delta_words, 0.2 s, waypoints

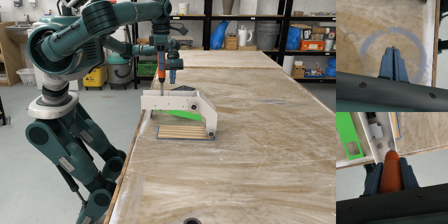R -23 262 1073, 1 100 0, -3 0 -100, 29. L 25 444 1469, -3 82 -58, -99 7 15, 2. Base. Camera 560, 0 39 92, 100 0 0

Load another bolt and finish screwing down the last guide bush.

R down 2 tipaway 0 close 29 L left 14 up 23 near 99 tipnear 18 ccw 2 tipleft 3 close 1 B500500500
